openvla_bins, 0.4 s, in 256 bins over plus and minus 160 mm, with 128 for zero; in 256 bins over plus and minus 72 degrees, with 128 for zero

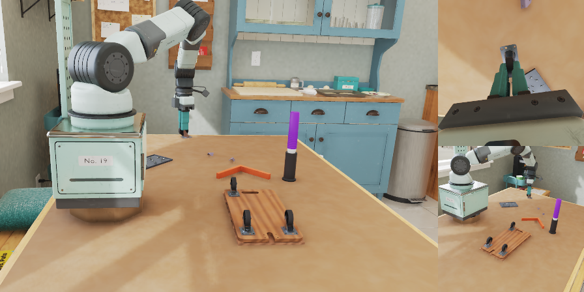R -140 -78 1566, -4 97 26, 47 24 -85, 11. Camera 453, 4 -96 -26

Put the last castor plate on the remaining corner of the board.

189 135 91 127 157 136 1
